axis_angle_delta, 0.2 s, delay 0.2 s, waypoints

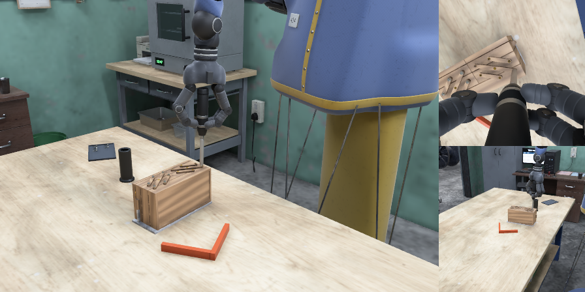R 539 115 230, 8 5 -100, -99 11 -7, 16, tips 0 -24 159, 15 18 158, -15 11 159. Base. Camera 939 1100 593, -39 -85 -37, -91 41 0

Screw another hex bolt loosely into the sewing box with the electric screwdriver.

position: 0.0 0.0 -0.2; rotation: -0.96 0.08 -0.28 0.1; gripper: 0.2; thumb: 0.0 1.3 -0.7; index: 0.0 -1.5 -0.9; middle: 0.0 -0.3 -0.1
base: 0.0 0.0 0.0
